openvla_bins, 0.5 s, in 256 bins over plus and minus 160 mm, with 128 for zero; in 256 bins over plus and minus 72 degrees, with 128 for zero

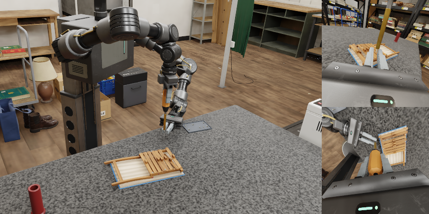R 25 -38 1329, -8 90 43, 31 44 -84, 31. L 22 113 1414, -32 41 -85, -95 -18 27, 12. Base. Camera 829, 5 -90 -44

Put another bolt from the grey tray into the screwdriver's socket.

128 120 117 128 128 128 0 137 124 149 132 126 126 18 128 128 128
